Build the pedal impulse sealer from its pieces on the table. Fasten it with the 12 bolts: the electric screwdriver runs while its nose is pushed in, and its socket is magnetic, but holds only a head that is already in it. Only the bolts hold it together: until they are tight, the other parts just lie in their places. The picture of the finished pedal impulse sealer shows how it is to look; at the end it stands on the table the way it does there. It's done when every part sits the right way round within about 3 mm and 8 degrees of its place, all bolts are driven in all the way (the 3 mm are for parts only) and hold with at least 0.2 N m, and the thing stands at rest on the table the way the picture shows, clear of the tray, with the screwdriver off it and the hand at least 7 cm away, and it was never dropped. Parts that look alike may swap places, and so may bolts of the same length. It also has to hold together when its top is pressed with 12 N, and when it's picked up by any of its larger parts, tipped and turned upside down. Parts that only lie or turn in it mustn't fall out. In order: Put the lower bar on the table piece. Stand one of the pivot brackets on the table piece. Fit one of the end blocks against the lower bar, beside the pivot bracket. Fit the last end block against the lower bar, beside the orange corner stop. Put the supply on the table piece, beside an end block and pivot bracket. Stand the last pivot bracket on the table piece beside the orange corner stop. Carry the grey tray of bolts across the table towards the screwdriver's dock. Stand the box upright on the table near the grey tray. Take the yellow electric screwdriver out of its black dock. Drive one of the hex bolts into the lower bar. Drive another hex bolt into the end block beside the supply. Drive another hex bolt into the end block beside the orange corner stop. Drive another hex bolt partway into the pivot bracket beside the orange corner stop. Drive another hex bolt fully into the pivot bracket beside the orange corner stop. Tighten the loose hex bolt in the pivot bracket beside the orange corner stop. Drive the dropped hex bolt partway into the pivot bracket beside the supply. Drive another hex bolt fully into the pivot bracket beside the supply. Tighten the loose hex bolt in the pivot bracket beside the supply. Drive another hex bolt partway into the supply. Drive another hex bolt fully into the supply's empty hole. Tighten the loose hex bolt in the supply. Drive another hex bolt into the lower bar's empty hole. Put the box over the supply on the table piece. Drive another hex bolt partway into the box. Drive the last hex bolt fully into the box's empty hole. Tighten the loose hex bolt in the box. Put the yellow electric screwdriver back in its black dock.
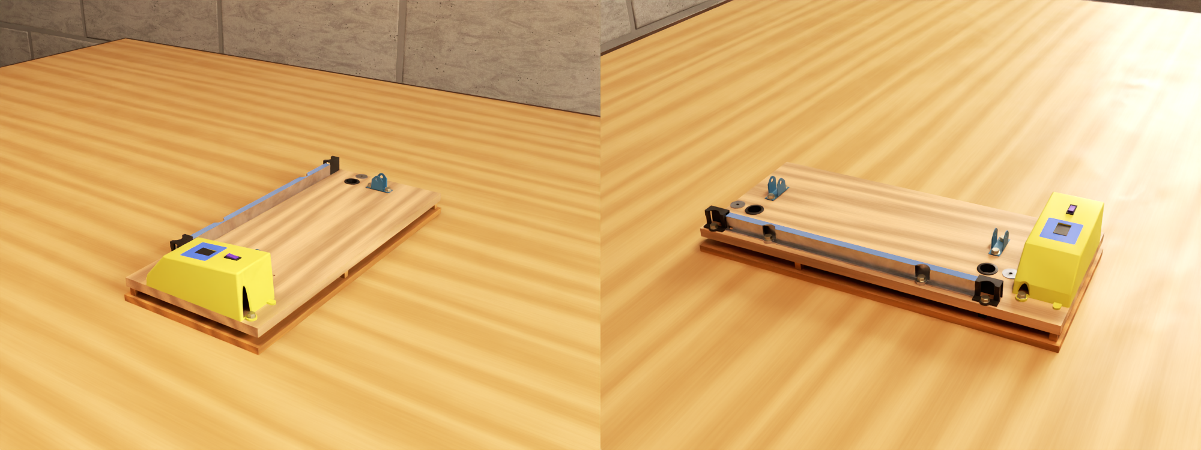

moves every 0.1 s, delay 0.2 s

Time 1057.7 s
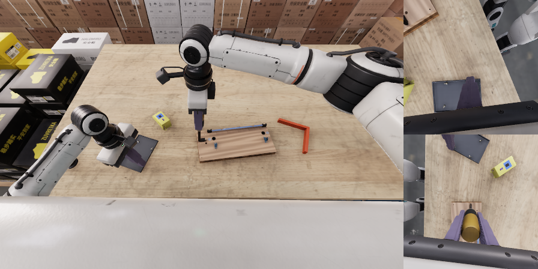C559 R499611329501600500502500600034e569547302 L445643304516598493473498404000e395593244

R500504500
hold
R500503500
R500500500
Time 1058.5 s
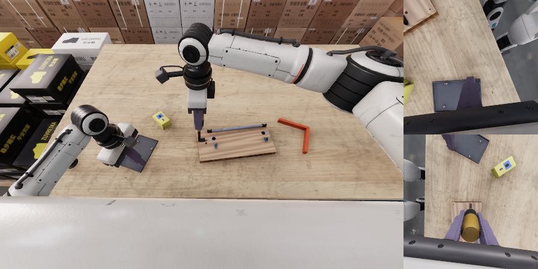C559 R499610329501600500502500600034e569546302 L445643304516598493473498404000e395593244

hold
hold
hold
hold
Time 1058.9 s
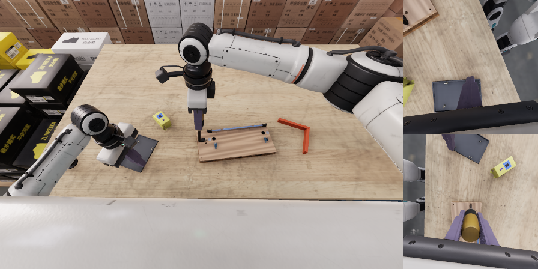C559 R499610329501600500502500600034e569546302 L445643304516598493473498404000e395593244

hold
hold
hold
hold
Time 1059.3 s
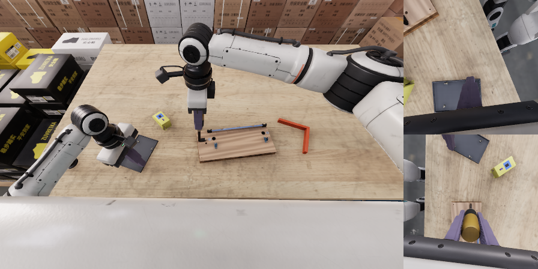C559 R499610329501600500502500600034e569546302 L445643304516598493473498404000e395593244

hold
hold
hold
hold
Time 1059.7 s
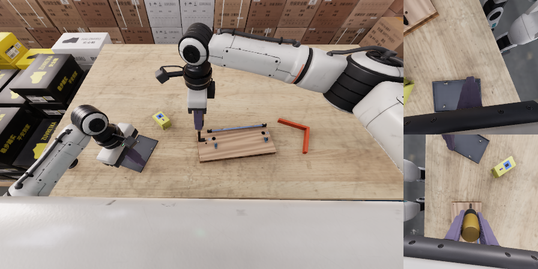C559 R499610329501600500502500600034e569546302 L445643304516598493473498404000e395593244

hold
hold
hold
hold
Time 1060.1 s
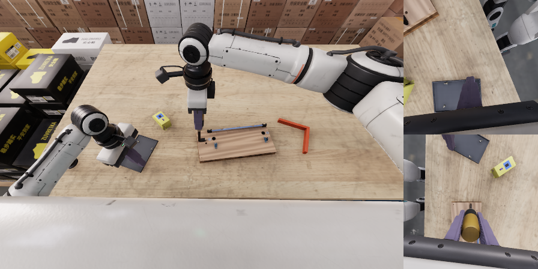C559 R499610329501600500502500600034e569546302 L445643304516598493473498404000e395593244

hold
hold
hold
hold
